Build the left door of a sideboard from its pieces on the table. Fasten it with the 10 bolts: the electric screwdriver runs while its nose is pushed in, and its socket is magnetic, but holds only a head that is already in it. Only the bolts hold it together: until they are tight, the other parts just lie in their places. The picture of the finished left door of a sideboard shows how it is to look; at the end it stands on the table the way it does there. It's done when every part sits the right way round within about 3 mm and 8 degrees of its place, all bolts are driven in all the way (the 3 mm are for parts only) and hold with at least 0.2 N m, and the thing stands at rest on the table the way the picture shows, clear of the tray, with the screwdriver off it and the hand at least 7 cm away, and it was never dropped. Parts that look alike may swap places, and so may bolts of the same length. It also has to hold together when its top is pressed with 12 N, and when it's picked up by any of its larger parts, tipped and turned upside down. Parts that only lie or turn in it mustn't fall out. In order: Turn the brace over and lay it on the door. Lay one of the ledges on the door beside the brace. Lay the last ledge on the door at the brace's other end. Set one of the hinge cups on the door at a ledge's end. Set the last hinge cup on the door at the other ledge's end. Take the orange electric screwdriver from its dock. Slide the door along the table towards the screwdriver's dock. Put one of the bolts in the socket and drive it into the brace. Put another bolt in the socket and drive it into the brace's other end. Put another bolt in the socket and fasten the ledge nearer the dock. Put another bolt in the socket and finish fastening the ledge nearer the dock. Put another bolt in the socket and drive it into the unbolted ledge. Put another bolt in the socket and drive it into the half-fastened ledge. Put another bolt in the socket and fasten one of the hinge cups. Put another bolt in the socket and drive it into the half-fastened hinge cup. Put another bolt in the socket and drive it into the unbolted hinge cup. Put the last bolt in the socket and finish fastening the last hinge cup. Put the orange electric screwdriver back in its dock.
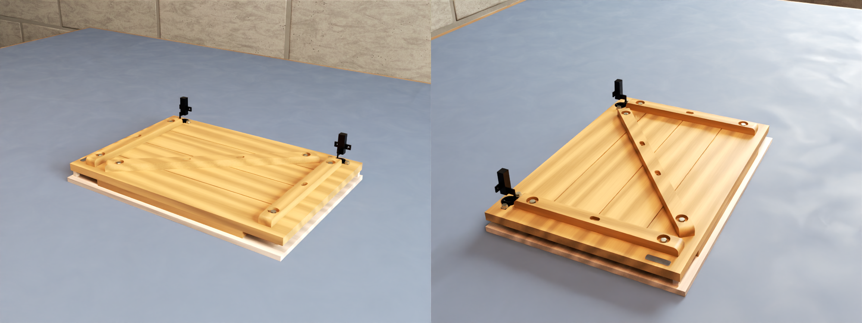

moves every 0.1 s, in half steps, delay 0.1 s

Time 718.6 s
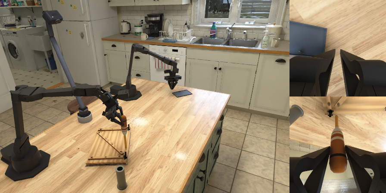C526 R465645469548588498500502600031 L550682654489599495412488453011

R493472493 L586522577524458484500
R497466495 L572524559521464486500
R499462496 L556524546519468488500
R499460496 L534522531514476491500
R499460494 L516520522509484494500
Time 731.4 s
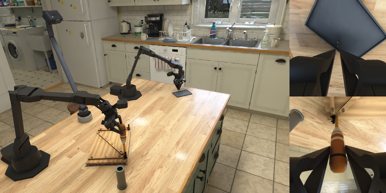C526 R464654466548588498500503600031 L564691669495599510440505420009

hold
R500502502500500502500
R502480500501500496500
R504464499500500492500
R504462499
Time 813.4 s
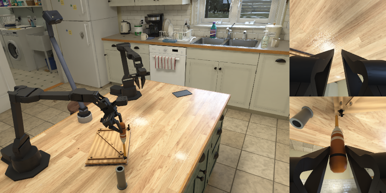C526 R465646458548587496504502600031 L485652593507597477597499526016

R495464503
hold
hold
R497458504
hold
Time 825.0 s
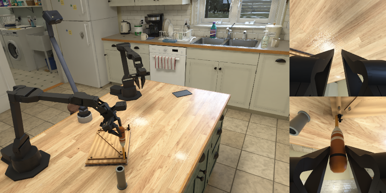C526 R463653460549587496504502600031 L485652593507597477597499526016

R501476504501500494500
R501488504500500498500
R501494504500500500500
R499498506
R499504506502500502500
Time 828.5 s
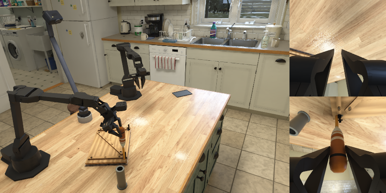C526 R463653460549587496504503600031 L485652593507597477597499526016

R500468502502500492500
R500486502500500498500
R500502502500500502500
R497510504501500504500
R497516504501500506500
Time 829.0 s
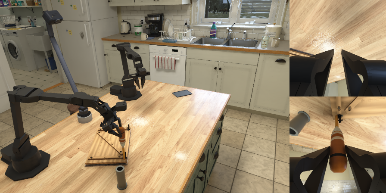C526 R463654460548587496504503600031 L485652593507597477597499526016

hold
hold
R495512503
hold
R495512503
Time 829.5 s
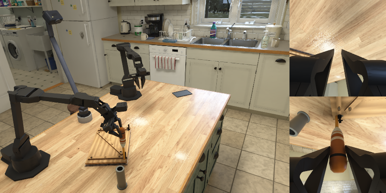C526 R463654460548588496504503600031 L485652593507597477597499526016

hold
R495512503
hold
hold
R495512503
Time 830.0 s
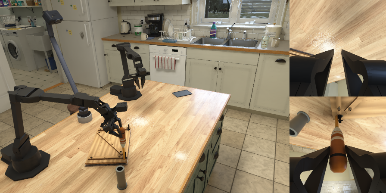C526 R463654460548588496504503600031 L485652593507597477597499526016

hold
hold
R495512503
hold
hold
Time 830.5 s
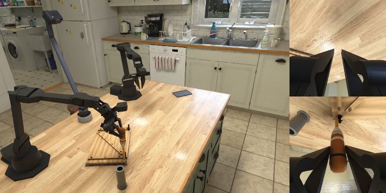C526 R463654460548588496502504600031 L485652593507597477597499526016

hold
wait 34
R495508503
R498486502501500496500
R498460500502498488500
R501446496501498486500
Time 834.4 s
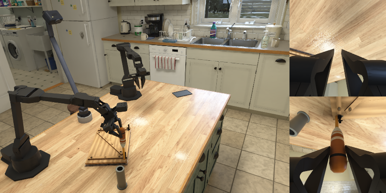C526 R463654460548588496503503600031 L485652593507597477597499526016

R505444495501500486500
R506442501501500486500
R505440507501498486500
R505440503
R505440497501502486500
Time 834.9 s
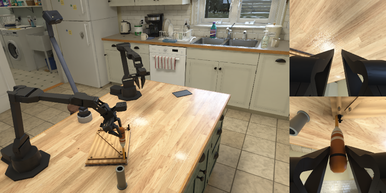C526 R463654460548587497502502600031 L485652593507597477597499526016

R504438501501502486500
R503438505501500486500
R503436505
R502434500
R502438500500500488500
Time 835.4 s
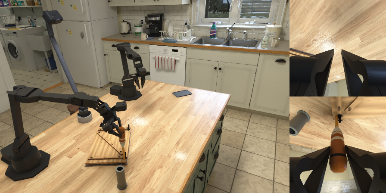C526 R463653460549587497502502600031 L485652593507597477597499526016

R502440498
hold
hold
hold
hold
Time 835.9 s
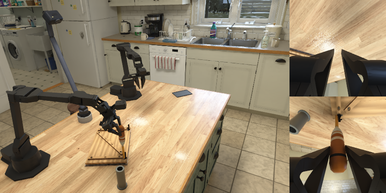C526 R463651460549587497502502600031 L485652593507597477597499526016

hold
hold
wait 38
R502444498
R500428498
R500404498
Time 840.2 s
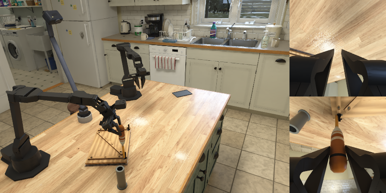C526 R463651460549587497502502600031 L485651593507597477597499526016

R500374500501502486500
R500360490500508488500
R501368464500522490500
R502384431499534494500
R500400398497542495500
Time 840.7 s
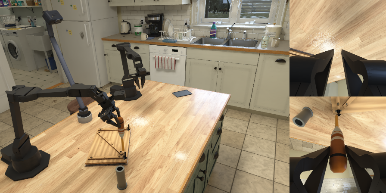C526 R463635458549587495508501600031 L485651593507597477597499526016

R498420377496544497500
R500428369497546495500
R500438371497546493500
R499452375498548491500
R495472393496544491500
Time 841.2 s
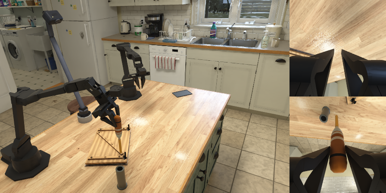C526 R463624435544587479539502592031 L485651593507597477597499526016

R491498425496534489500
R490522461496520489500
R494542489
R495538503
R495532505
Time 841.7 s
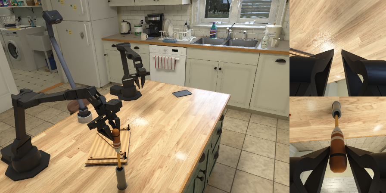C526 R463633422540587471556502583031 L485651593507597477597499526016

R497532505496498491500
R499528506
R499520506496498489500
R499508504
R501494504
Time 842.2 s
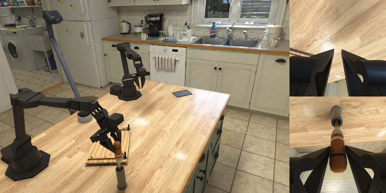C526 R462648423540587471556502583031 L485651593507597477597499526016

hold
hold
hold
hold
hold
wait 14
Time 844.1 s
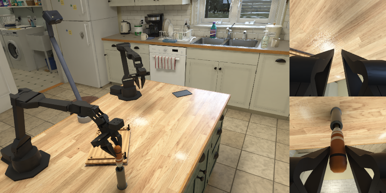C526 R463652423541587471555502583031 L485651593507597477597499526016

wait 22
R500458500
R502472498496500491500
R502490498497500495500
R504496499
R504498499
R506500499
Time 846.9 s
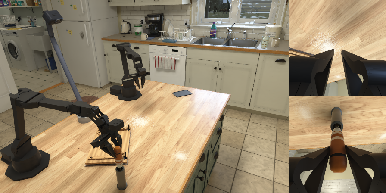C526 R462653423541586470556502583031 L485651593507597477597499526016

R504502501498498498500
R504502501
R502502500
R504502501
R504500499
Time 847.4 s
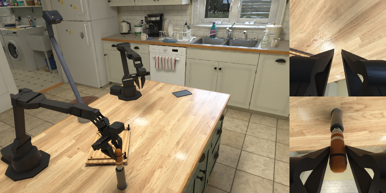C526 R462656423540587471555503583031 L485651593507597477597499526016

R504498499
R504498499
hold
R504492499
hold
hold
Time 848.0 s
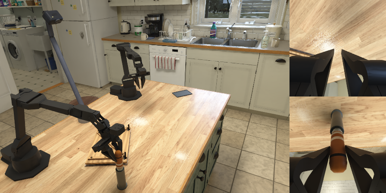C526 R462658423540587470555503584031 L485651593507597477597499526016

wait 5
R504490499499500496525
R507486497
R507482497
R507482497499500496500
hold
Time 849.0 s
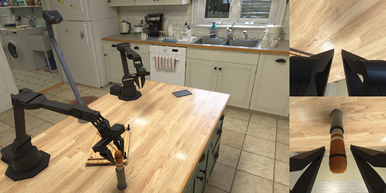C526 R463658423540587470555503584056 L485651593507597477597499526016

hold
R504478499
R495464503
R484448507
R475430513497498493500
R470412518498498491500
R469404520
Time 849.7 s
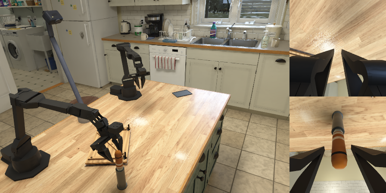C526 R460654424540587470555504584056 L485651593507597477597499526016

R472404519498500491500
R476412516
R483418513498500489500
R487430512
R492440509
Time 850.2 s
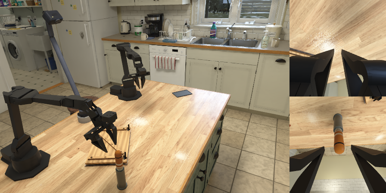C526 R455644427540587470555504584056 L485651593507597477597499526016

hold
hold
hold
hold
hold
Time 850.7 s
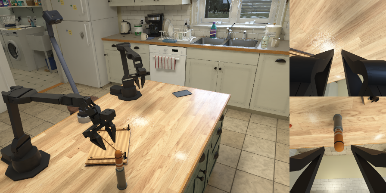C526 R454643428540587470555503584056 L485651593507597477597499526016

hold
hold
hold
hold
hold
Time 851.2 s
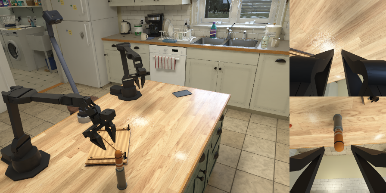C526 R454643428540587470555503584056 L485651593507597477597499526016

done
